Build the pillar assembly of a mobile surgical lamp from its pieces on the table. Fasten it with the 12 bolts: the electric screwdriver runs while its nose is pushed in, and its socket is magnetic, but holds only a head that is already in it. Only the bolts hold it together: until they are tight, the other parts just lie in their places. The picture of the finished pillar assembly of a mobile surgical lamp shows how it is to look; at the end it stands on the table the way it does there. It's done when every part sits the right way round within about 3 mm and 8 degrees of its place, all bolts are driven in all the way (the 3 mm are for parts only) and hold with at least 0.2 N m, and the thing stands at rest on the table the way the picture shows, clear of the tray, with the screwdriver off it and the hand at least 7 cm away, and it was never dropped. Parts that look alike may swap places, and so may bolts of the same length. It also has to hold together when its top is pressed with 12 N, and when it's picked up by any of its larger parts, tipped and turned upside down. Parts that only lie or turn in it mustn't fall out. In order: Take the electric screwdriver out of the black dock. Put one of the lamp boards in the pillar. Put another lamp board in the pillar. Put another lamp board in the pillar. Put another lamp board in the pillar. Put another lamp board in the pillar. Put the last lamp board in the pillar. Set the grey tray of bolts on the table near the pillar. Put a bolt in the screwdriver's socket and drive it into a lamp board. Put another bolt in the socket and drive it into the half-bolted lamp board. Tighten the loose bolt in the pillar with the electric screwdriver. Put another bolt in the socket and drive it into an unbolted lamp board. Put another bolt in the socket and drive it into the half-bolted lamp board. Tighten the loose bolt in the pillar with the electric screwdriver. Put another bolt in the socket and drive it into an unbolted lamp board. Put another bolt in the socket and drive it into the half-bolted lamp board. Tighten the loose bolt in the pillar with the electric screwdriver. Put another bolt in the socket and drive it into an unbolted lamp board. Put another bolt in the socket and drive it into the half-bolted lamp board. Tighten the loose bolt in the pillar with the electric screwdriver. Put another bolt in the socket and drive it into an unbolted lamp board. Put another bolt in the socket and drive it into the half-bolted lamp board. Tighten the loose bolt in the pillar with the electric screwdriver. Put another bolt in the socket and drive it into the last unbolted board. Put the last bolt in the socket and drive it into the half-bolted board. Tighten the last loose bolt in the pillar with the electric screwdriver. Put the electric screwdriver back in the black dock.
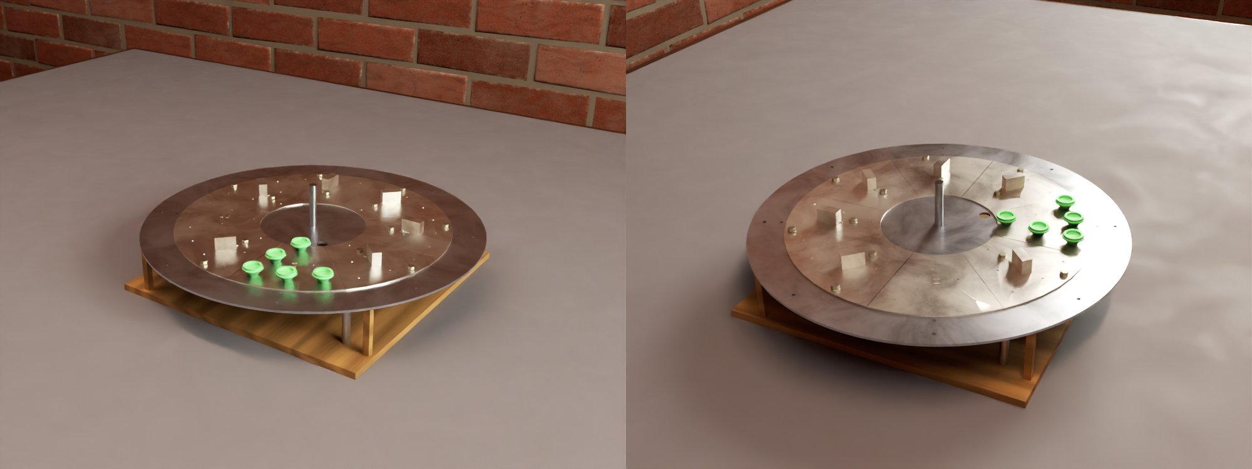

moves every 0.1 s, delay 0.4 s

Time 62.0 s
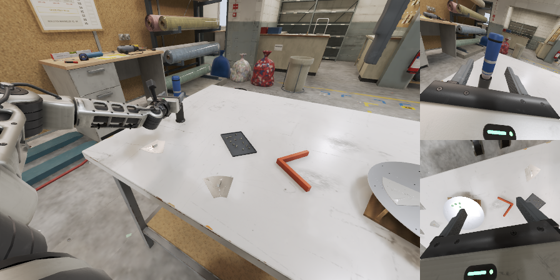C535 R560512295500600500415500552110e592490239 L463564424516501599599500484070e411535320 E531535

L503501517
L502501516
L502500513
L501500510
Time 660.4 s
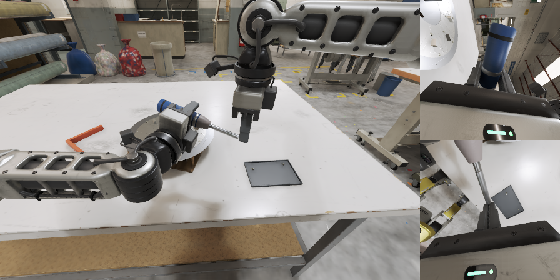C538 R519561325501600500532500595002e585510297 L490552343531501595524403493033e401549286 E496538

R502500499
R502501499
hold
R501500499
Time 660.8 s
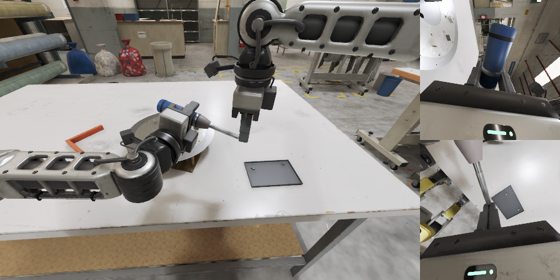C538 R520561324501600500531500595002e586510296 L490552343531501595524403493033e401549286 E496538

hold
L500499500
hold
hold
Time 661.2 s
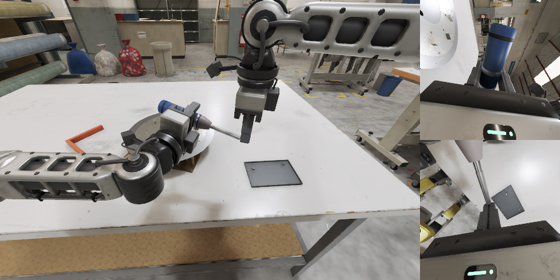C538 R520561324500600500531500595002e587510296 L491552342531501595523403493033e402549286 E496538

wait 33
R500500500500500500516
hold
hold
R500500500
hold
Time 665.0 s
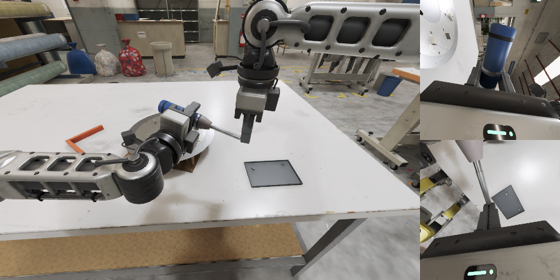C538 R520561324499600500531500595007e587510296 L491552342531501595523403493033e402549286 E496538

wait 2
R501500499
R502501499500499500500 L499499501
R504502499500497500500 L497498502500500501500
R506505500500493500492 L493497505501499503500
R508508501500486500500 L486495511502499508500
R509512503500477500500 L481494519503499514500
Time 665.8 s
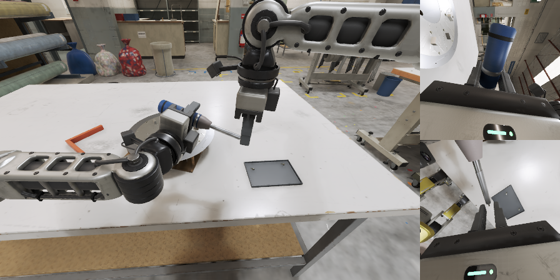C538 R520561324499600500531500595018e587510296 L491552342531501595523403493033e401549286 E496538

R507516506500468500500 L476493528505499520500
R506518508500461500500e503511502 L473493534507498525500e489474493
R505519509500457500500 L471492537508497529500
R505519509500456500500 L470491538508497531500
